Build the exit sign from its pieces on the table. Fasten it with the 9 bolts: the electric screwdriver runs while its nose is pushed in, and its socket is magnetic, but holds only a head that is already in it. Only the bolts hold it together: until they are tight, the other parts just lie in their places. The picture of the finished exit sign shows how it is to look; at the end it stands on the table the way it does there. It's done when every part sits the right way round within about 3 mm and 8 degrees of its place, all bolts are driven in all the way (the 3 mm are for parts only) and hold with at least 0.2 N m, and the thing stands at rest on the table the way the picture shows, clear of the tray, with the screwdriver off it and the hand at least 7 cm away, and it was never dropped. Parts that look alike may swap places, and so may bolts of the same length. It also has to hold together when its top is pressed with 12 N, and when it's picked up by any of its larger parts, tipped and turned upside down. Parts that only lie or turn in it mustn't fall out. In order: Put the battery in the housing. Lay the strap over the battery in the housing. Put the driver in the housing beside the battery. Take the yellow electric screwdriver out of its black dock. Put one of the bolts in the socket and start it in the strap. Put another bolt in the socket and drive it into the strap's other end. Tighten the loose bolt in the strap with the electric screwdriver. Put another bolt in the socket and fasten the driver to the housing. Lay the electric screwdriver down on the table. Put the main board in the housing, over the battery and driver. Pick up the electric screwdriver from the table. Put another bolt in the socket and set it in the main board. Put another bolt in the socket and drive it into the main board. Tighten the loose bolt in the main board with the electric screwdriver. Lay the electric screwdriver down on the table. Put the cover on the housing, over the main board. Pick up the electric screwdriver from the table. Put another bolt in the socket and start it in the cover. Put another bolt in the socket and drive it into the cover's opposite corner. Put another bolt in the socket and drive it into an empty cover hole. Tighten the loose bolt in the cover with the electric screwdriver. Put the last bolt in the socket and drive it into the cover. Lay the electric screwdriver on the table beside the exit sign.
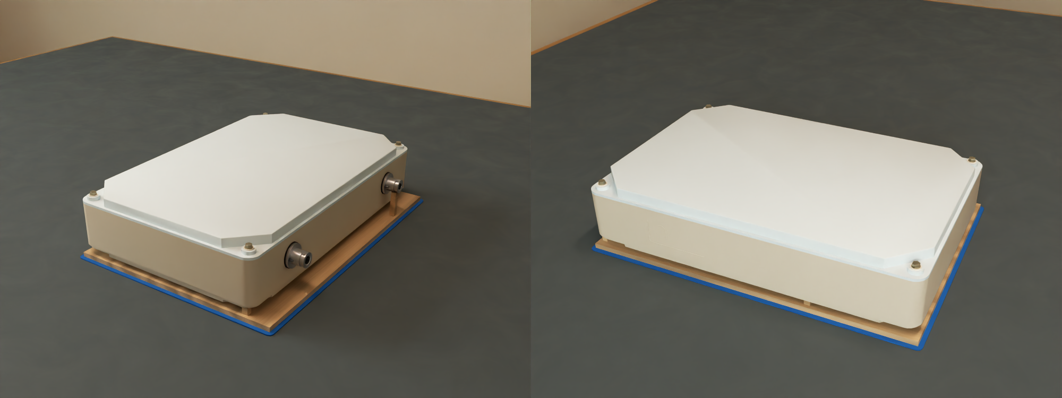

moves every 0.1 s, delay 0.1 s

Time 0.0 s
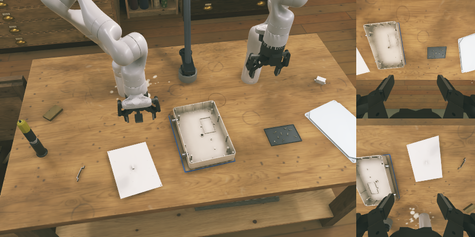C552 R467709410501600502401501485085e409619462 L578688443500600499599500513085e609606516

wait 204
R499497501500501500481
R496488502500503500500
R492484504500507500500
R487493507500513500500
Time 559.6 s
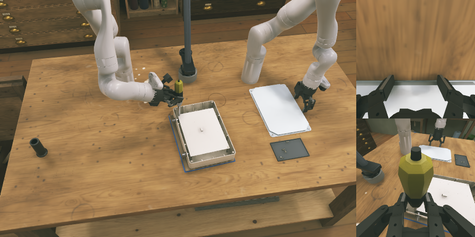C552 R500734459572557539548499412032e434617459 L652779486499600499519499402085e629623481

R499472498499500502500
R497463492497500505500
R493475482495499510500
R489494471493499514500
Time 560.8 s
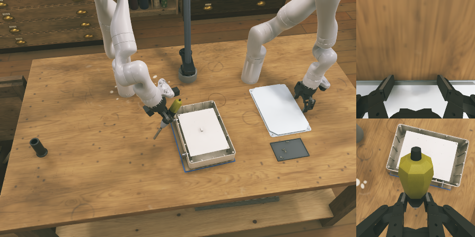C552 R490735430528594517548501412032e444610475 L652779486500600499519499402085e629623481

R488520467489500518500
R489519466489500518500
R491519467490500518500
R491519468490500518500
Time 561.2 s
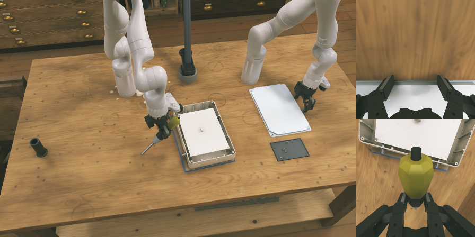C552 R485743416503600503548501412032e455614471 L652779486500600499519499402085e629623481

R489519468490499518500
R487519467490499518500
R488519468490500518500
R489521469490500518500
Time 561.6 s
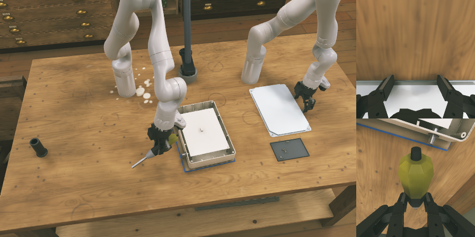C552 R480751403477597490547502412032e472621466 L652779486500600499519499402085e629623481

R491523471490499518500
R491526475490499518500
R492531480492499515500
R493534486494499510500
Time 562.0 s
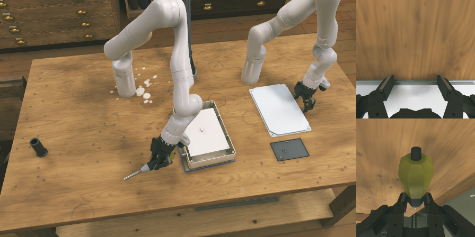C552 R477762392454586477547502412032e492635463 L652779486500600499519499402085e629623481

R494529493497500506500
R498520498
R500512499
R500508500
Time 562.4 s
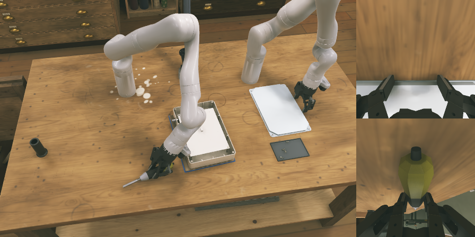C552 R475773389448582474547502412032e504648460 L653779486499600499519499402085e629623481

R500505500
hold
hold
hold
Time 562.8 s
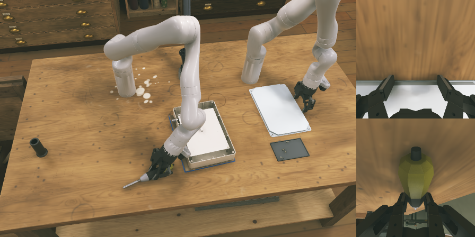C552 R475774389448582474547502412032e505650460 L652779486499600499519499402085e629623481

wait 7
R500502501
R500503501500500500518
hold
hold
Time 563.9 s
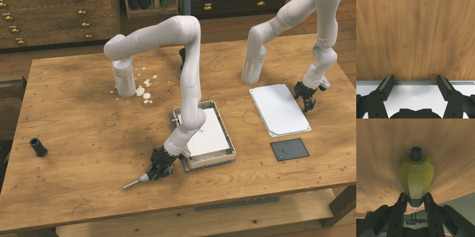C552 R475774389448581474547501412032e505650460 L652779486499600499519499402085e629623481

hold
hold
hold
R500495499
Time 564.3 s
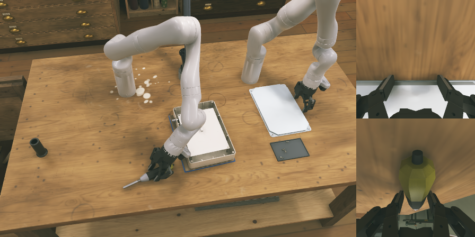C552 R475775389448581474547502412051e505650460 L652779486499600499519499402085e629623481

R501486499
R505474503500500499535
R512464511501501498500
R522462518502502497500
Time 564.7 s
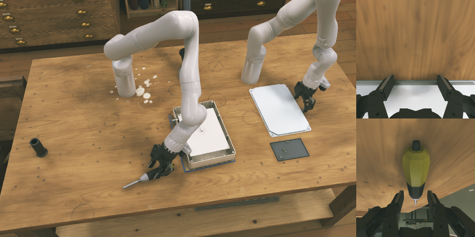C552 R477767390449582474547501412050e503646462 L652779486499600499519499402085e629623481

R533469523502502496500
R539480527503503495500
R543488530503503495500
R545492531503503495500
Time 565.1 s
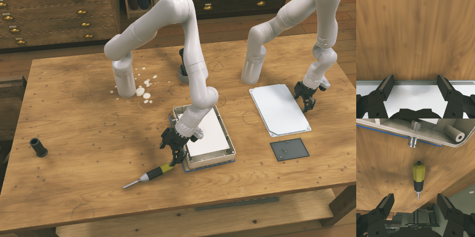C552 R490756400454586478544501410085e500637471 L652779486499600499519499402085e629623481

R548496532503503495500
R545497531503504495500
R543500532504503494500
R542501532503503494500
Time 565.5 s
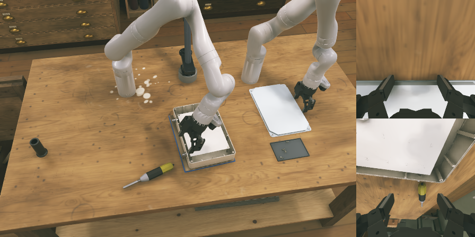C552 R510753413460590483540501408085e502636477 L652779486499600499519499402085e629623481

R543500531503503494500
R545500531503503495500
R543500530502503495500
R542501531502503494500
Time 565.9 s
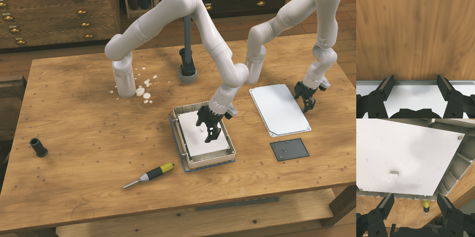C552 R528753426466593488536501407085e505637482 L652779486499600499519499402085e629623481

R543500532503503494500
R543501532503503494500
R544502532502503494500
R544503531502503494500
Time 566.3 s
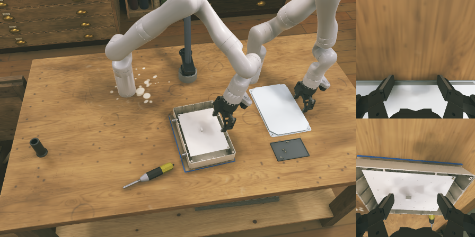C552 R547754440474596493532501405085e509639487 L652779486499600499519499402085e629623481

R545503530502502494500
R544503529502502494500
R544502528502503494500
R544503527502503494500
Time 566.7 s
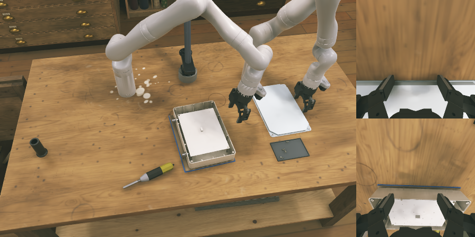C552 R566755452482598496528501404085e515644491 L652779486500600499519499402085e629623481

R543505530502503494500
R542511531502503493500
R539517528502503493500
R535523525501503494500
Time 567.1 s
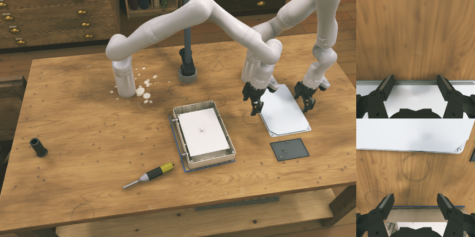C552 R584758465491600499524501403085e521651494 L652779486500600499519499402085e629623481

R530524521501502495500
R524523517501501495500
R514519507
R506514503500501498500
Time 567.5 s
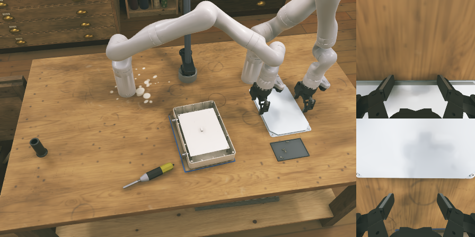C552 R595768473497600500521501402085e527660497 L652779486499600499519499402085e629623481

R502509501
R501505501
R500504500
R500502500
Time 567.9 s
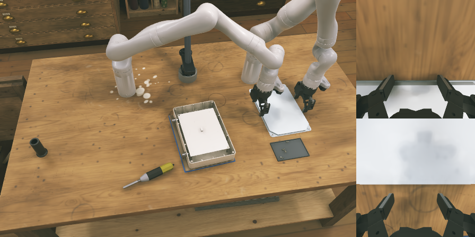C552 R596771474498600500520501402085e528663498 L653779486499600499519499402085e629623481

R500501500
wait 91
R500505501
R501511502
R501515503
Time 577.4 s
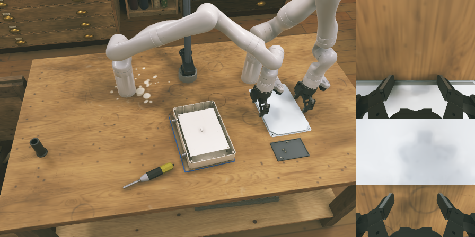C552 R597772474498600500520501402085e528663498 L652779486499600499519499402085e629623481

R502513502
R503507500
R503505500
R503502500
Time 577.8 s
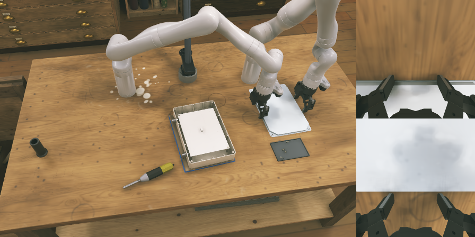C552 R597778475498600500520501402085e530666498 L652779486499600499519499402085e629623481

R502500500
R502500500 L498500500
R503500501 L495500499
R505500502 L494500498
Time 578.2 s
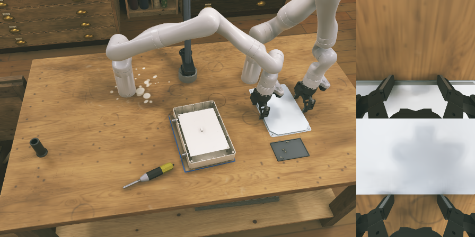C552 R598778475498600501520501402085e530668498 L652779486499600499519499402085e629623481

R507500502 L492501498
hold
hold
hold
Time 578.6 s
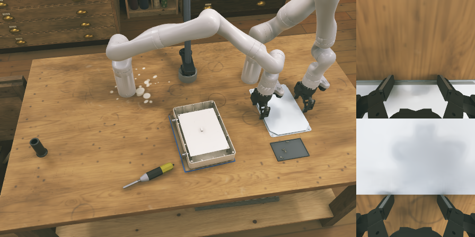C552 R598778474497600500520501402085e531669498 L652779486501600499519498402085e629623481

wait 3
R507499503 L491500499
R507492503 L491493498
R506481502 L490483498
R504467501 L487473498
R501459498 L483467498
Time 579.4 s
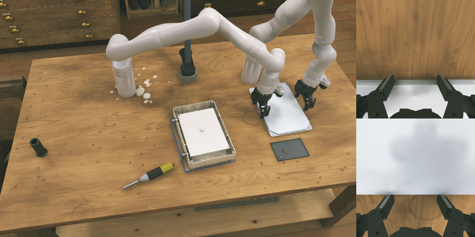C552 R597775474496600500520501402085e530668498 L652774485501600498519498402085e624621482

R494460495 L475467495
R487463493 L467471492
R481468490501500498500 L461478488
R477474488e477466492 L458483486
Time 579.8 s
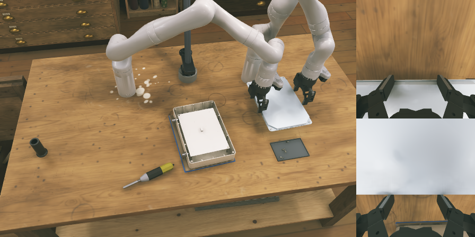C552 R590761471496600500521501402085e524656498 L644761483502600498519498402085e605613490

R474483487501500498500 L456489485
R473488487 L456494485501500502500
R472493487 L455499485
R472496487500500498500 L454500484
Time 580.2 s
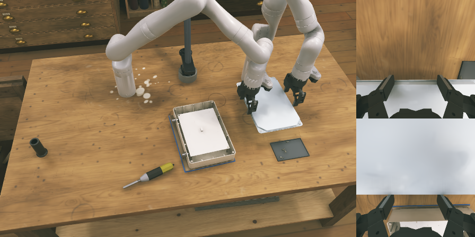C552 R576756464496600501522501402085e515643494 L630757476501600499520499402085e592610497

R472497487500500498500 L454500485500500502500
R471496487 L454499485
R473495488500500498500 L455499484
R474496489 L456499484
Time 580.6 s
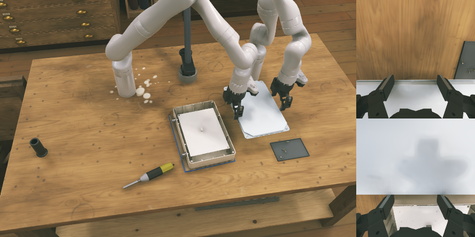C552 R560756457497600501522501403085e506635491 L613757470501600499521499402085e582611499

R475495489 L456499484
R474494489500500498500 L456499485500500502500
R473494487 L456498484
R472494487500500498500 L456498483
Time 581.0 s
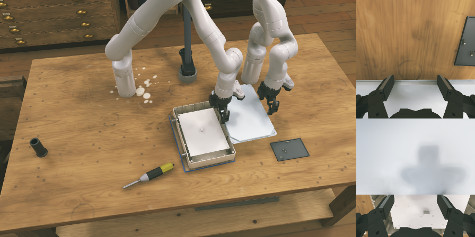C552 R544756450497600501523502403085e498628488 L598757464501600499522499402085e573612501

R472495486 L456499483e476506503
R472496486 L456501483499500502500
R472496485500500499500 L456501484
R471496484 L456500484
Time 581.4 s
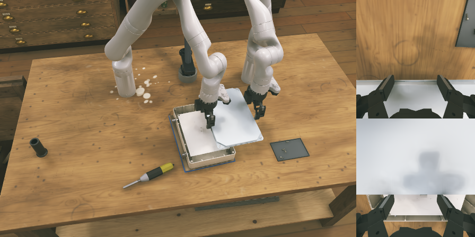C552 R529755444497600501524502403085e490623484 L583757457500600499522499403085e563615501

R471497484499500499500 L456499484
R471497484499500498500 L456499483
R472497485 L457499482500500501500
R474497485500500499500 L458498482
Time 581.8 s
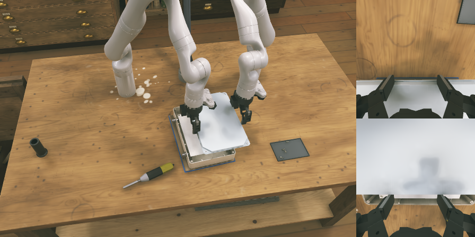C552 R514755437497600501525501403085e482620480 L567757451500600499523499403085e554618502

R480499489 L464499485
R487502493 L471501489
R494503497 L479502493
R499502498 L484501495
